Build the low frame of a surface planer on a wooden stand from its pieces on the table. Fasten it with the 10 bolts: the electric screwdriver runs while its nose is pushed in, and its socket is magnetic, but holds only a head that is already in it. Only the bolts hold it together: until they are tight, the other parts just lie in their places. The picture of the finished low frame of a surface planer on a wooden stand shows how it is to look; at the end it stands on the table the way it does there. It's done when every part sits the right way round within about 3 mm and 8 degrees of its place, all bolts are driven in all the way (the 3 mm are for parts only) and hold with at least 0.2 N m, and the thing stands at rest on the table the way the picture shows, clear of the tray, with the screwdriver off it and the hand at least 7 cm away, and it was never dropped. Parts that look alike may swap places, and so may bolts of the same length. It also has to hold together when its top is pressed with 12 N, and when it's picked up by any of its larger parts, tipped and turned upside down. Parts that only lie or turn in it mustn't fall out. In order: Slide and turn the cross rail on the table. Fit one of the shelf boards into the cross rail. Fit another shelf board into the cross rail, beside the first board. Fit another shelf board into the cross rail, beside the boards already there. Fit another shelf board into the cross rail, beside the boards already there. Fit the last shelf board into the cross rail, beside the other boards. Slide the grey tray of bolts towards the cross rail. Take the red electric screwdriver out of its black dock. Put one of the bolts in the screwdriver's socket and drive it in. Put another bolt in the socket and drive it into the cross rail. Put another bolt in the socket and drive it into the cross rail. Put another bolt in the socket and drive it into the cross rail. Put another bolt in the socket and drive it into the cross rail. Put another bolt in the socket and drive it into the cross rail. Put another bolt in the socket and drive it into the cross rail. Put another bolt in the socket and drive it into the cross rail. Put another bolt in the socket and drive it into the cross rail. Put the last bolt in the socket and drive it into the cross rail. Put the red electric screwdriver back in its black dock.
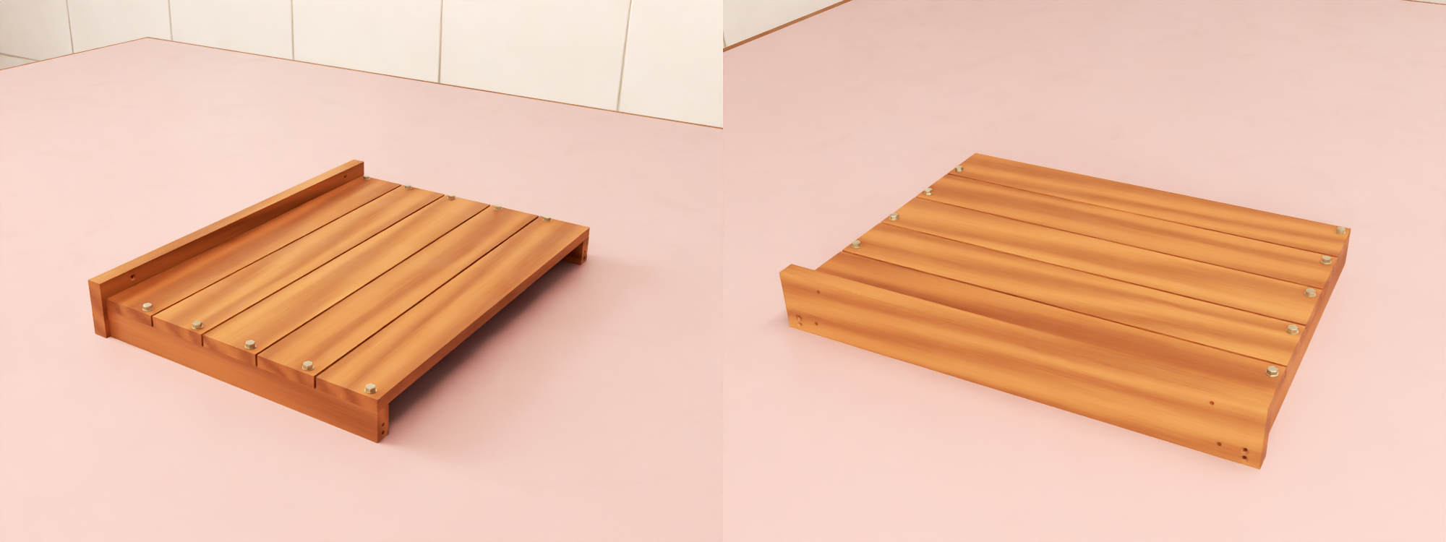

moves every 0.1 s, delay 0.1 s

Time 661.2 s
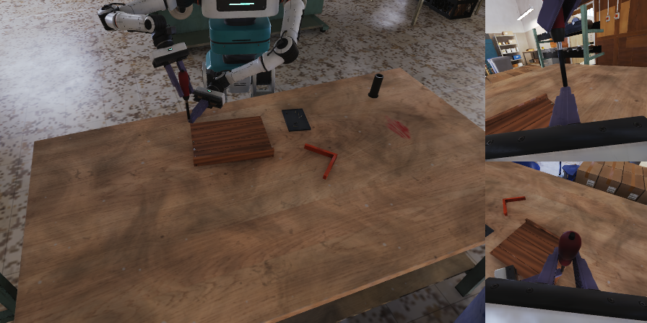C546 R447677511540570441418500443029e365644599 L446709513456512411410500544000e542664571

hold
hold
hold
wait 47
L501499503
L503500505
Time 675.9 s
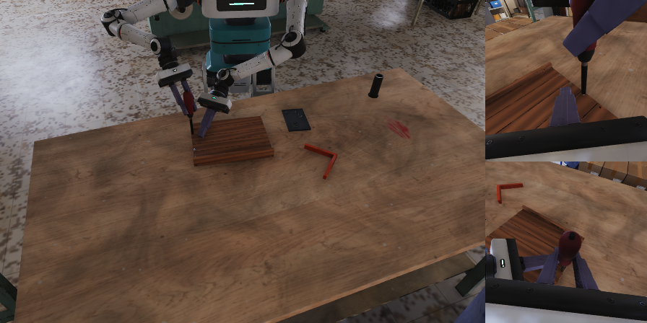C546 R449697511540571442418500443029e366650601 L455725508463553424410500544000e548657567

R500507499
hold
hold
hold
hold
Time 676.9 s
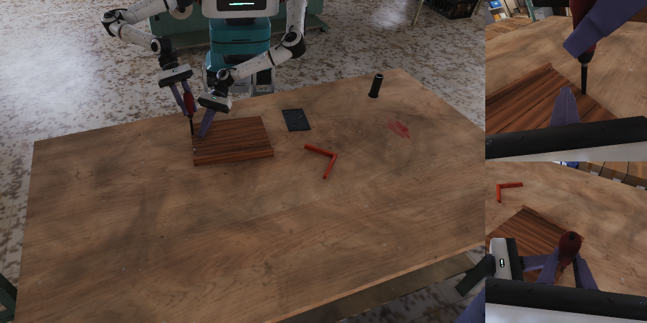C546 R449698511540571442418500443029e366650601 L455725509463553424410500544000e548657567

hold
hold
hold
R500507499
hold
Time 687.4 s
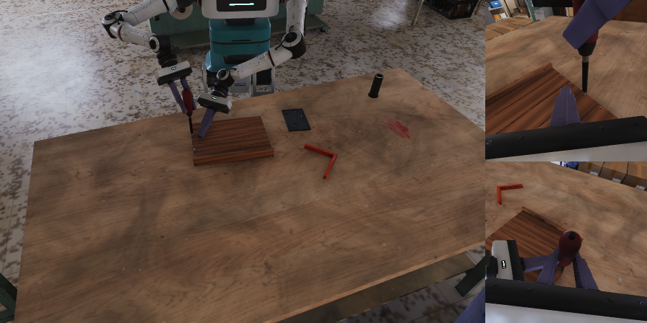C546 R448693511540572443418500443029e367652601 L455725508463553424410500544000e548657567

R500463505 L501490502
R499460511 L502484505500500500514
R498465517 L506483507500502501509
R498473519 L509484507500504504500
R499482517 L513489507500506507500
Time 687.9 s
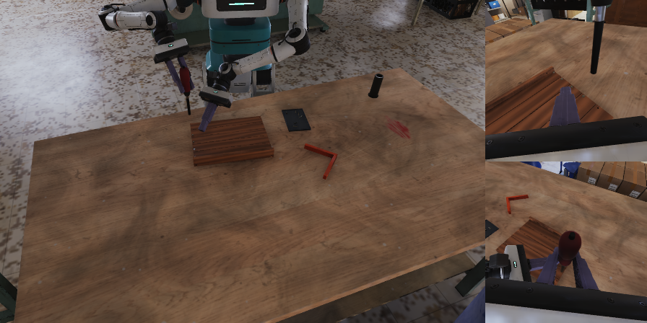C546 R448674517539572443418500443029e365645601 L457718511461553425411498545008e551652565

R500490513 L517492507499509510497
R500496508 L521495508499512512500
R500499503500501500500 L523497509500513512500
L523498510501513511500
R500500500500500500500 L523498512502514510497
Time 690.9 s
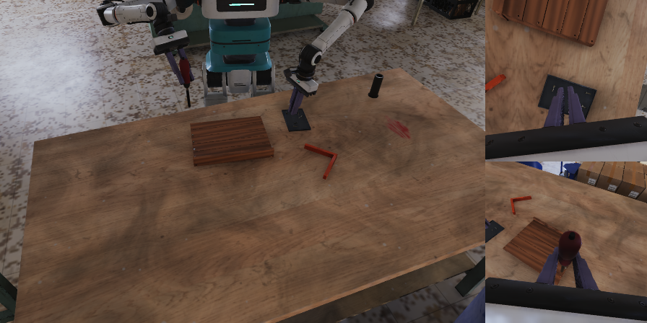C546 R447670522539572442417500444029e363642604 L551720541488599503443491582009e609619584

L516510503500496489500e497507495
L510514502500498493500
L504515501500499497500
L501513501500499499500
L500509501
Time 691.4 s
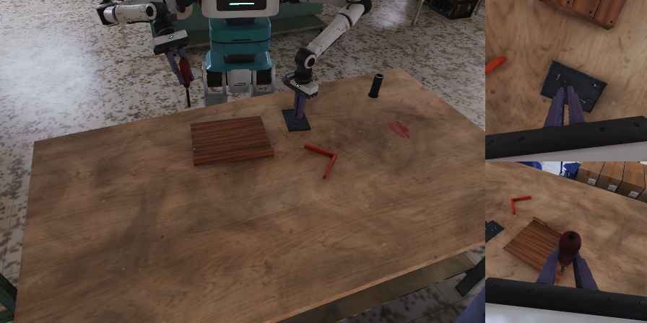C546 R447670522539572442417500444029e363641604 L557726543503600502438500578009e607621582

L500504500
hold
L500501501
hold
hold
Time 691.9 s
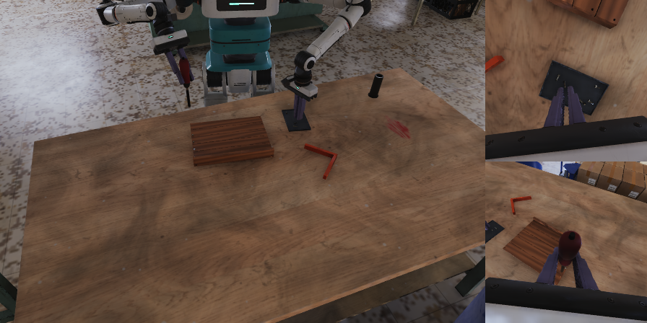C546 R447670522539572442417500444029e363641604 L557728543503600502437500578009e607622581

hold
L500499500
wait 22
L500501500
L500502500
L500503499
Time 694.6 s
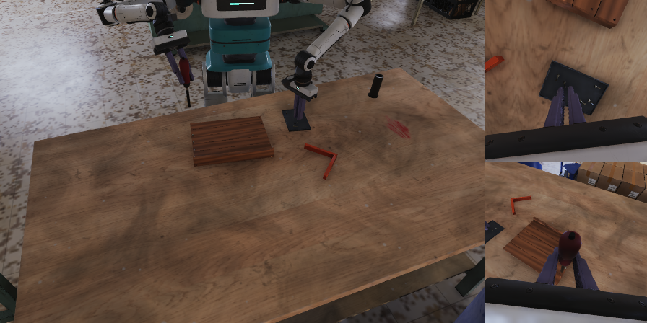C546 R447670522539572442417500444029e363641604 L557728543503600502437500578009e607622581

L500506499
L500508499500499500500
L500508499
L500508499
L500507500
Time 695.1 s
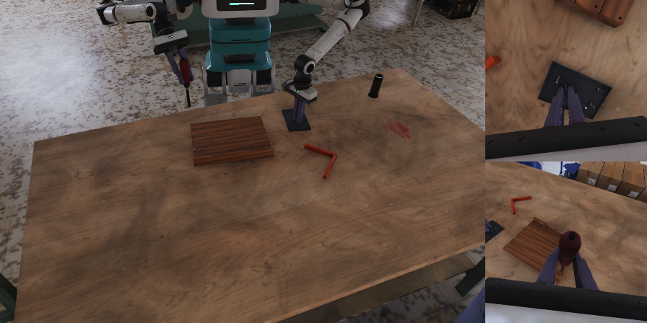C546 R447670522539572442417500444029e363641604 L557732542503600502437500577009e606624580

L500505501
L500503501
hold
hold
L500500500500500500491
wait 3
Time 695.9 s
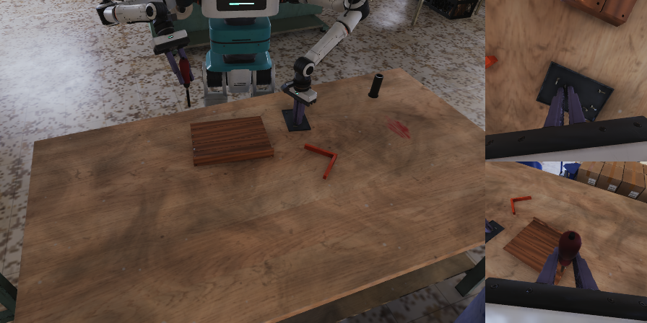C546 R447670522539572442417500444029e363641604 L557734542503600502437500577009e606626580

hold
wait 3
L500499500
L500496500
L500494499
L500493499
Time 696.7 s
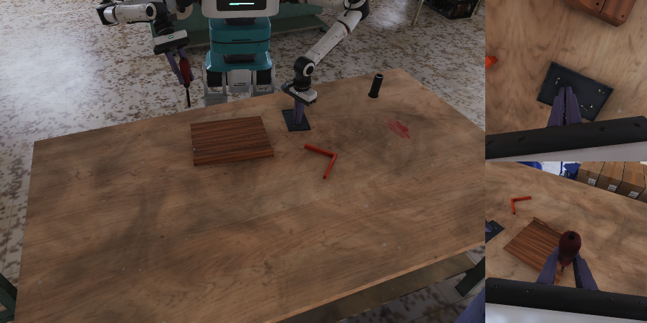C546 R447670522539572442417500444029e363641604 L557733542503600502437500577002e606625580

L501494499
L501495500
L500497500
hold
hold
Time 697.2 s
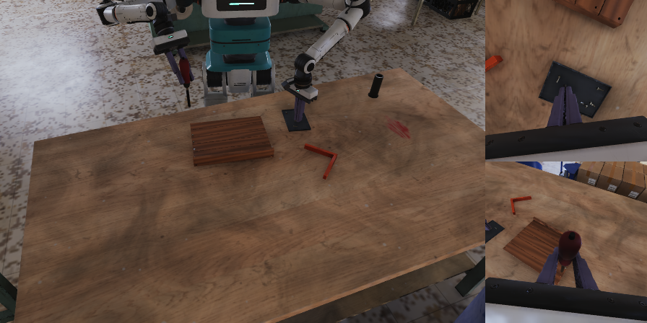C546 R447670522539572442417500444029e363641604 L557730542503600502437500577002e606624581

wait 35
L500500500500500500509
L499498501
L498495501
L494490499499500502500
L487484497498501504500
L477478495496502507500
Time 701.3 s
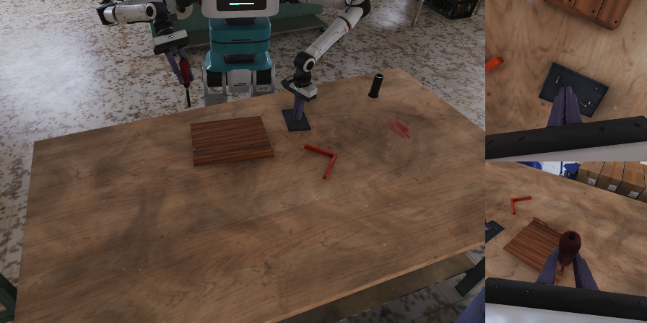C546 R447670522539572442417500444029e363641604 L556728542501600501437500577002e607623581

L467474493494502510500
L461471493493502513500
L458471494492503515500
L456474494491503516500
L455477494491503516500e501499502
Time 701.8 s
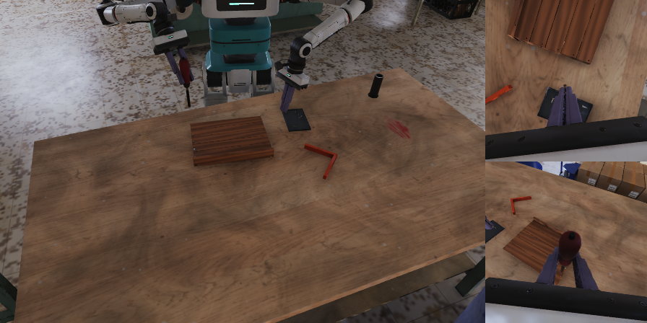C546 R447670522539572442417500444029e363641604 L538714539481598490441497580003e609620584

L455481494492504515500
L455483493492504515500
L455486492491503516500
L456489492491503516500
L456491491491503516500
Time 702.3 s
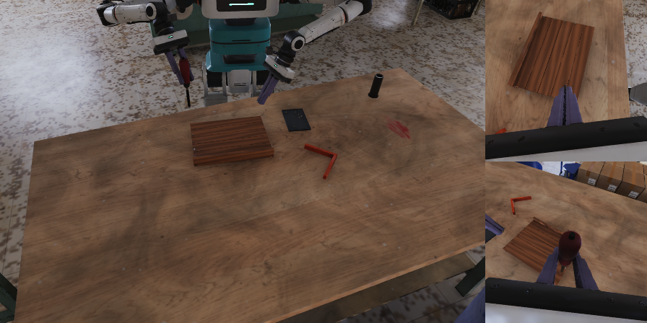C546 R447670522539572442417500444029e363641604 L513703535453586478447493585003e608622583

L457493491491503516500e492516491
Re500499501 L457494492490503515500
L456495493490503515500
L455497493491503516500
L455497492491503516500
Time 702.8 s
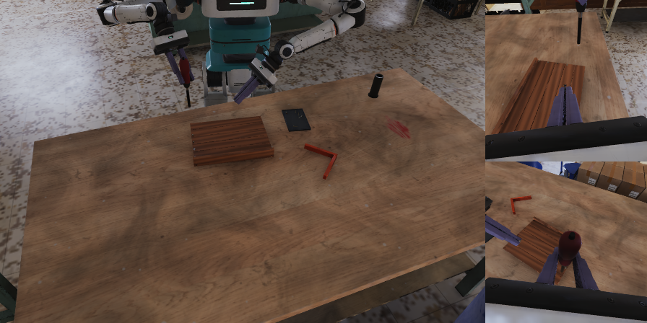C546 R447671522539572443417500444029e363641604 L488699531430564469455494589003e603633578

L457502492491503516500
L458507492491503516500
L459511493491503515500
L461514495491503515500
L463516495491502514500
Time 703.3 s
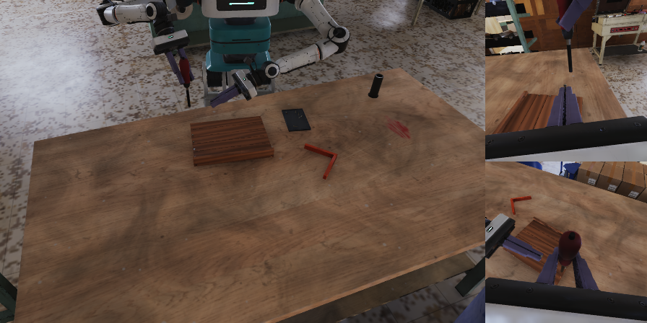C546 R447670522539572442417500444029e363641604 L464701528412535467463495593003e591659577

L465516494492502512500
L471513494494501509500
L478510496496500506500
L486506497
L492502498
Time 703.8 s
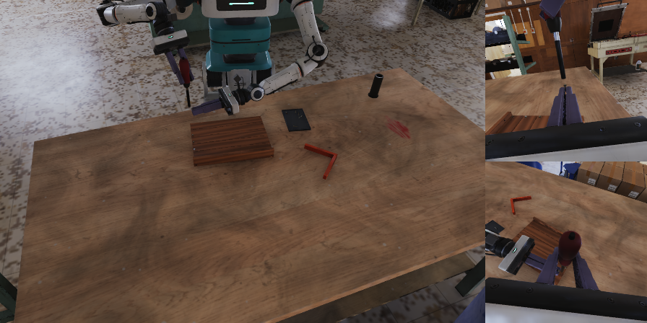C546 R447670522539572442417500444029e363641604 L446707525406511467467500594003e573674579

L497501499500500500500
hold
L500500500
hold
hold
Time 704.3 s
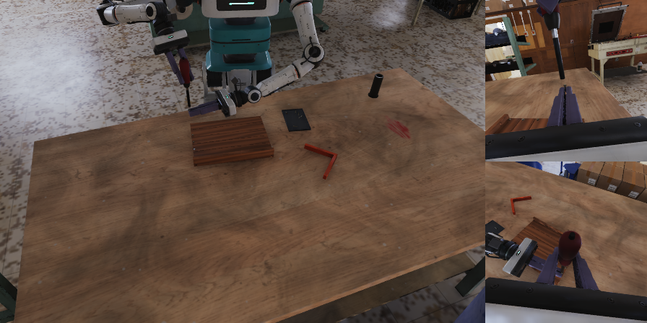C546 R447670522539572442417500444029e363641604 L444708525406510467467500594003e571675579

hold
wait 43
R499500501
R499501501
R498503501
R498505501
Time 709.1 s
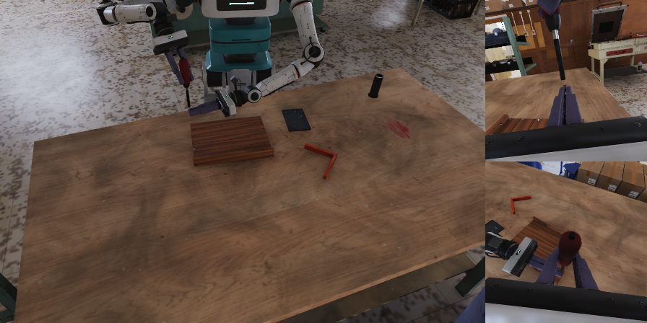C546 R447671522539572442417500444029e363641605 L444708525406511467467500594003e571675578

R498505501
R499505501
R500503501
R499502501
R499502501
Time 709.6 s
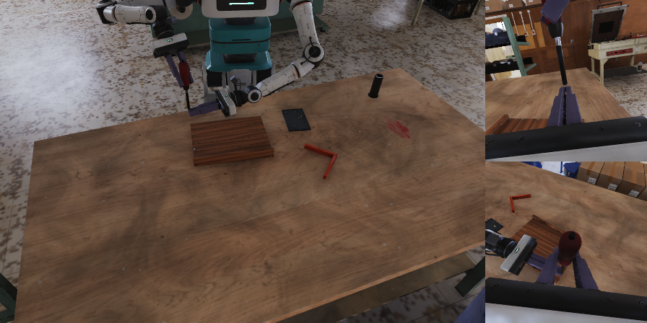C546 R446674522539572442417500444029e362640606 L444708525406511467467500594003e571675578

R500502501
R500502500
R500503500
R500503500
R500503500
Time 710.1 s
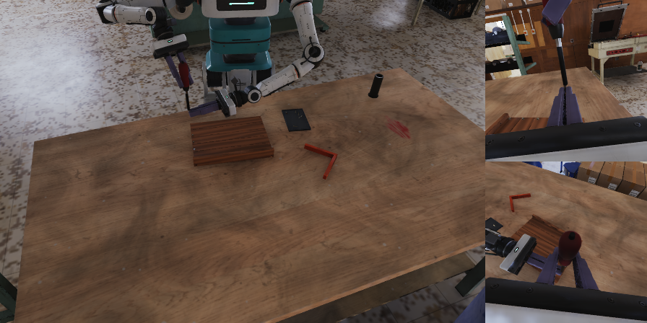C546 R446675522539572442417500444029e362640607 L444708525406511467467500594003e571675578

R500503501
R500504501
R500505501
R500505501
R500506501
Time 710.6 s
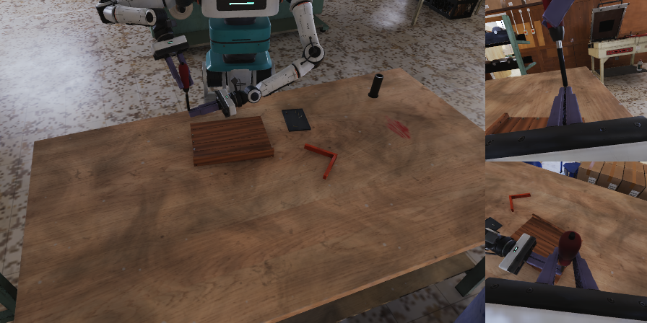C546 R446676522539571442417500444029e361640608 L444709525406512467467500594003e571675578

R500506500
R499505500
hold
hold
hold
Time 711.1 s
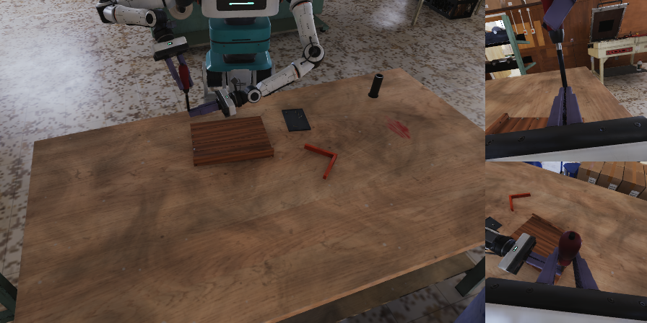C546 R446677522540571442417500444029e361640608 L444708525406511467467500594003e571675578

R500504501
hold
R501502501
R501500502
R501499501
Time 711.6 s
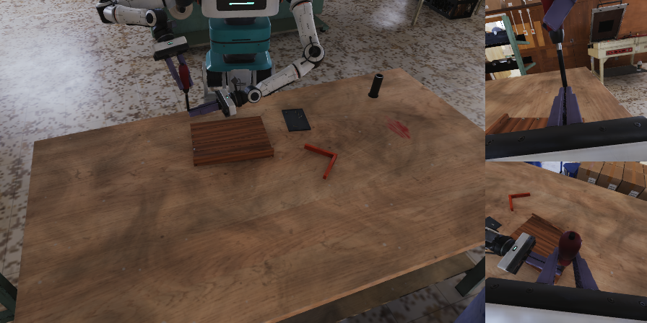C546 R446676522539571442417500444029e361640608 L444708525406511467467500594003e571675578

R501498501
R501500501
hold
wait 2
R501501501
hold
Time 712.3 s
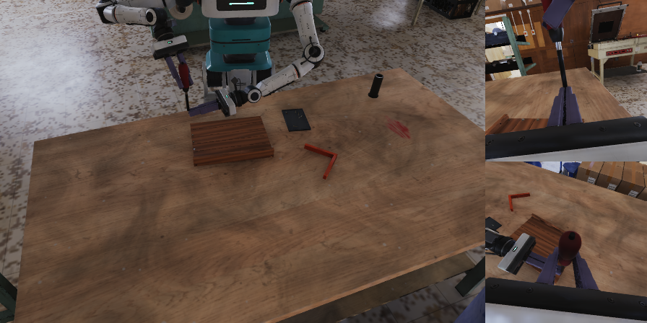C546 R446675522539571442417499444029e362640607 L444708525406511467467500594002e571675578

hold
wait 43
L500499499500500500515
L500499499500500500514
hold
hold
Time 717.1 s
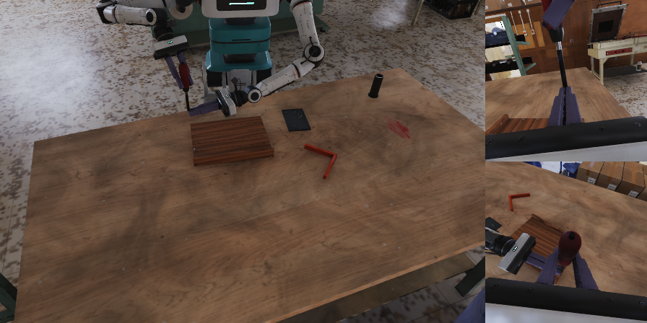C546 R446675522539571442417499444029e362640607 L444708525406511467467500594002e571674578

hold
L501499501
L503500502
L507500502500500500500
L511502501501500498497
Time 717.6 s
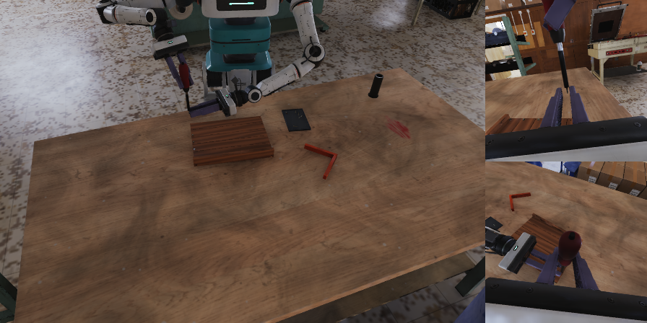C546 R446676522539572443417500444029e362640607 L444707525406511467467500594016e572674578

R500501500 L512503497502500495496
R501505500 L511504492503500492509
R501512500 L508506488504501489500
R501519499499500499500 L506508484505501487497
R501522499 L504511485505500485500
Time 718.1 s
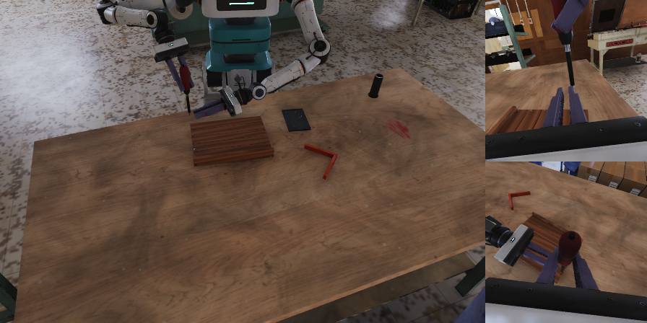C546 R447679522539572442417500444029e362641607 L450709522408523468467500594012e575666574

R501522500 L502514489505500485497
R501518501 L501517493505500486497
R500514501 L500519496505500488500
R499508501 L499519498503500491500
R500503500 L499518499502500494497
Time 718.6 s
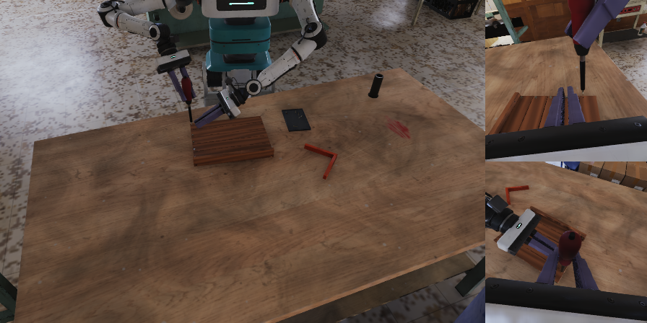C546 R447690522540571442417501444029e362644609 L451718516417548472468499595012e564645564

R500501500 L500515501
L500510501
L500507501500500499497
L501504501
hold
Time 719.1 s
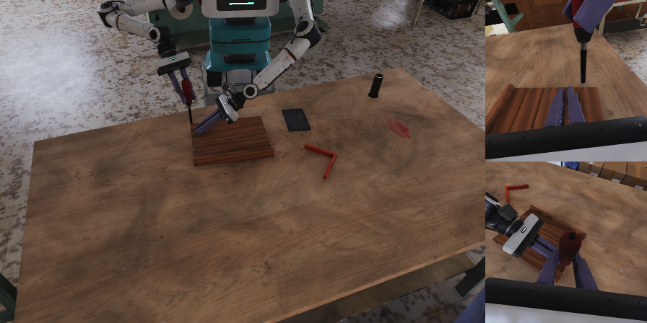C546 R447691522540571442417501444029e362644609 L451725516420553473468499595008e559644563

L501501500500500500509
hold
hold
hold
L500501500500500500497
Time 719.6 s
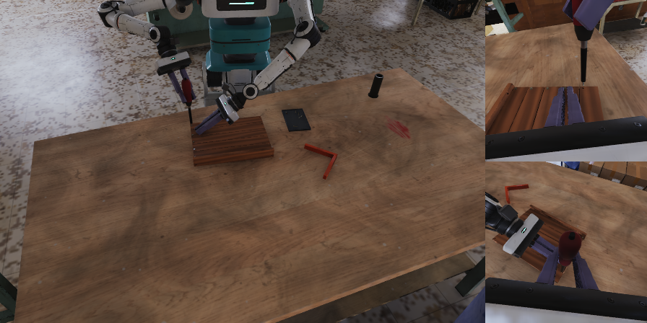C546 R447691522540571442417501444029e362644609 L451725516420553473468500595007e559644563

hold
hold
L500501500500500500509
hold
hold
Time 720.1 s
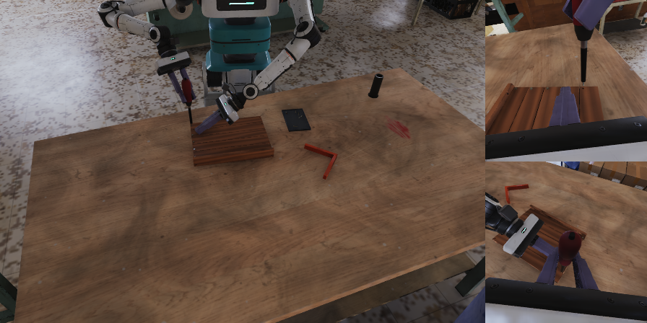C546 R447691522540571442417501444029e362644609 L451725516420553473468500595000e559645563

hold
L500501501500499499497
hold
L500501500500500500500
L500501500500501500509
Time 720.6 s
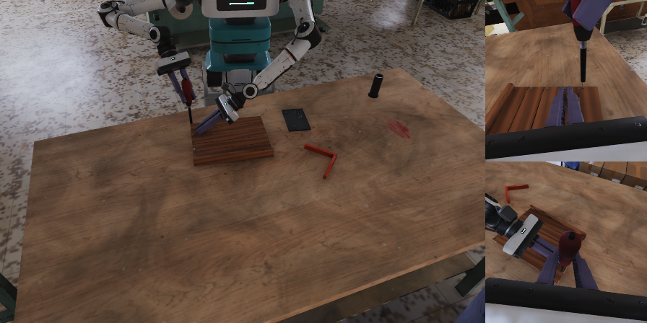C546 R447691522540571442417501444029e362644609 L451725516420553472467500594006e560645563

L500501500
hold
hold
L500501500500500500497
hold
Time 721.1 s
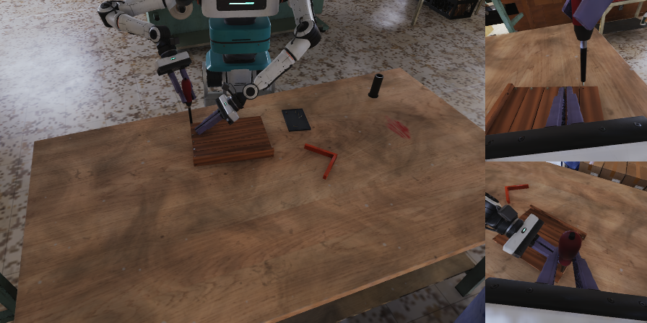C546 R447691522540571442417501444029e362644609 L451725516420553473468500595005e559645563

L500501500
hold
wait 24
R500500500
R500503500
R500505500
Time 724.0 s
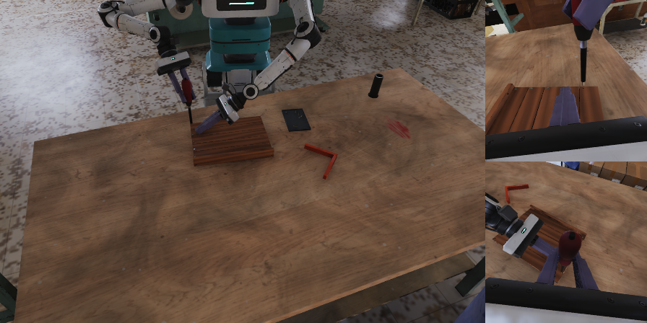C546 R447691522540571442417501444029e362644609 L451725516420553472468500595000e559645563

R500506501
R500505501
R500504500
R500504500
hold
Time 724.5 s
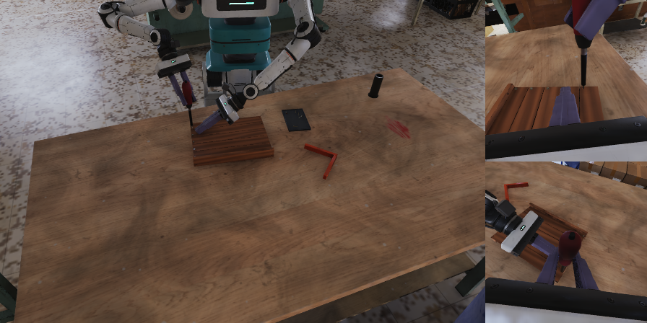C546 R447694522540571442417500444029e362645609 L451725516420553472468500595000e559645563

R500500500
hold
hold
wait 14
R500500500
R500502500
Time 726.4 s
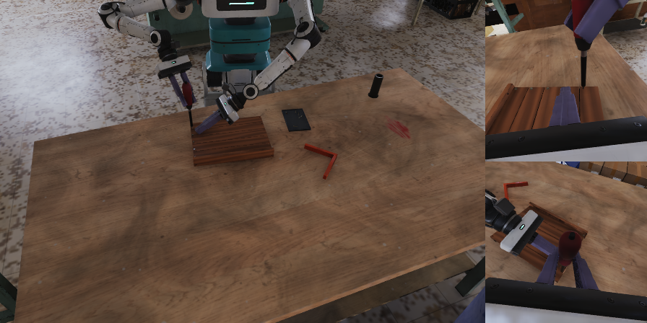C546 R447695522540571442417501444029e362645609 L451725516420553472468500595000e559645563

R500504500
R500504500
R500503500
R500503500
R500504500
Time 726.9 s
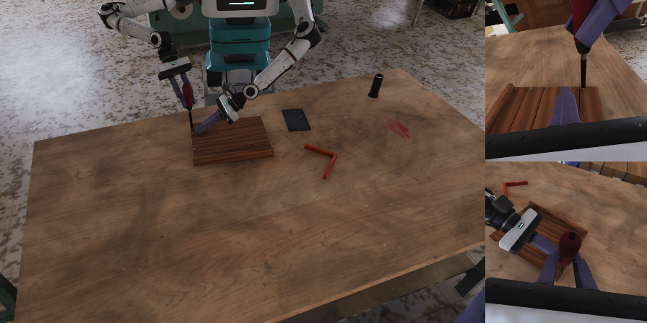C546 R447697522540571442417500444029e362645609 L451725516420553472468500595000e559645563

R500505500
R500505500
R500505500
R500505499
R500506499
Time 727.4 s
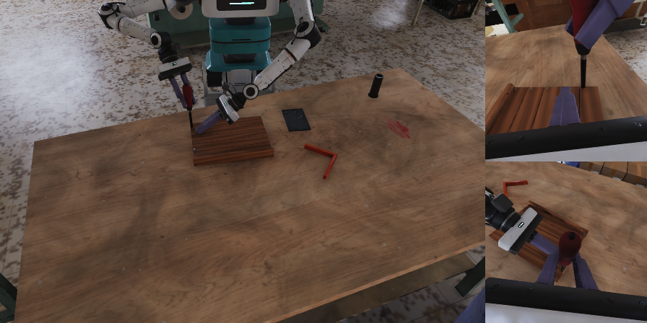C546 R447697522540571442417500444029e362646609 L451725516420553472468500595000e559645563

hold
R500506500
hold
hold
R500506500
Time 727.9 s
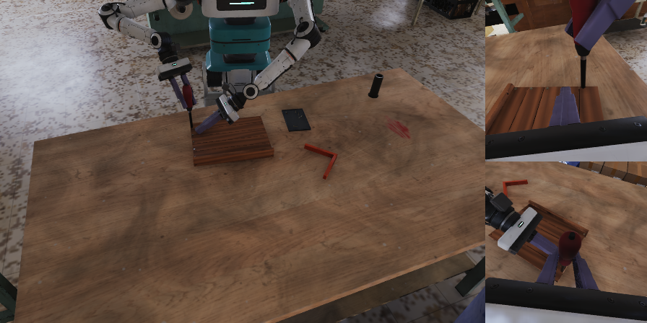C546 R447698522540571442417500444029e362646609 L451725516420553472468500595000e559645563

hold
R500506499
hold
R500506499
R500506500
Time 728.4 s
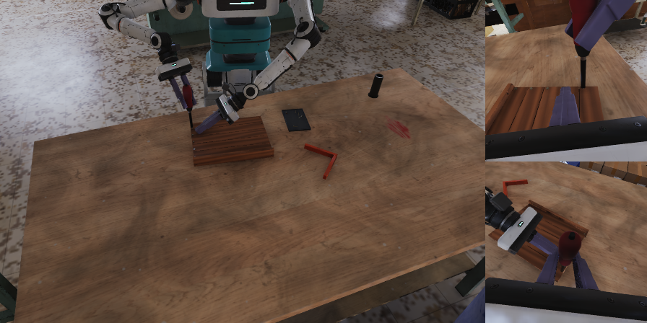C546 R447698522540571442417500444029e362646609 L451725516420553472468500595000e559645563

hold
hold
R500506499
hold
hold
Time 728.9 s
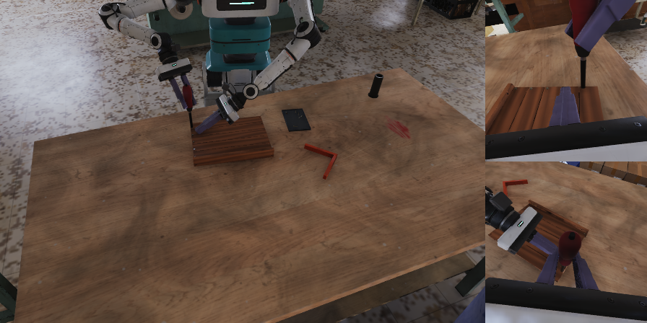C546 R447698522540571442417500444029e362646609 L451725516420553472468500595000e559645563

R500506500
hold
hold
hold
hold
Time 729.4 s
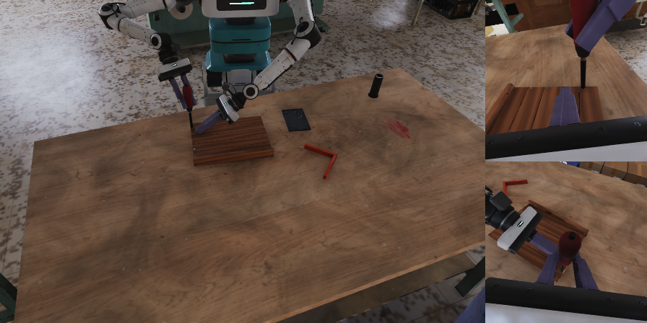C546 R447698522540571442417500444029e362646609 L451725516420553472468500595000e559645563

hold
hold
R500506499
hold
hold
